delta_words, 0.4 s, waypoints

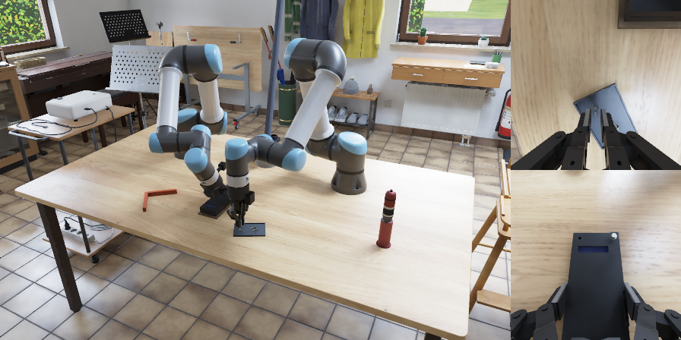R -146 787 1386, 27 82 51, 89 0 -46, 71. L -70 768 1175, 1 100 0, 46 -1 89, 14. Camera 819, -1 44 90, 100 2 0

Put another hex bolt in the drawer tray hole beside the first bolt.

R right 0 tipaway 0 close 11 L down 25 near 1
